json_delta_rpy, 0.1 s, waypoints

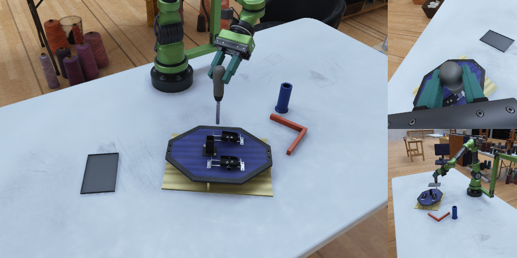R 399 -46 269, 38 -72 -58, -89 -45 -2, 34. Camera 1015 -469 768, -64 36 -68, 49 87 -1

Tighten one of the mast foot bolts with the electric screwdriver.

{"arm": {"position": {"x": 14.1, "y": -50.9, "z": -17.7}, "rotation": {"roll": -0.3, "pitch": -0.6, "yaw": -6.2}, "grip": 0.00}}
